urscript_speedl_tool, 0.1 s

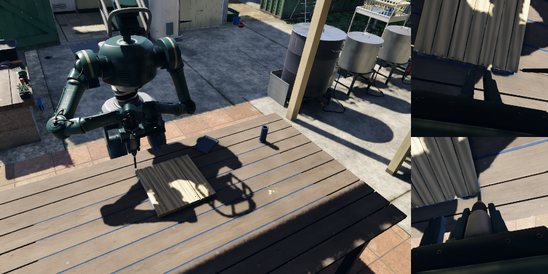R -286 935 1088, 0 100 -1, -87 0 -49, 34. L -192 995 1181, 18 88 -43, -87 -6 -49, 16. Base. Camera 1104, 4 61 79, 100 -6 0

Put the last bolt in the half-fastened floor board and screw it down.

speedl(in_tool([-0.003, -0.016, 0.005, 0.00, 0.00, 0.00]), a=5) # right
rq_move(199) # right
speedl(in_tool([0.027, -0.213, -0.025, 0.09, -0.13, 0.00]), a=5) # left
rq_move(218) # left
set_base([0.000, 0.000, 0.00])
